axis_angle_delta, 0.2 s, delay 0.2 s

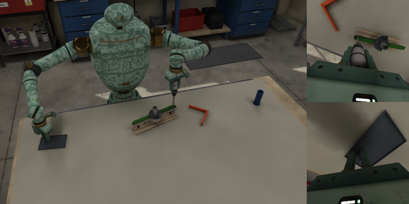R 456 -529 15, 0 0 -100, 70 71 0, 17. L 447 245 218, 1 0 -100, 25 -97 0, 36. Base. Camera 1556 -194 1159, -72 20 -66, 27 96 0

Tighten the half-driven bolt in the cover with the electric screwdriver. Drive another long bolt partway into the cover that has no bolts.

right position: 0.0 0.0 -0.1; rotation: -0.10 0.98 -0.15 0.1; gripper: 1.4
left position: 0.0 0.0 -0.4; rotation: -0.35 0.93 -0.10 0.4; gripper: 2.6
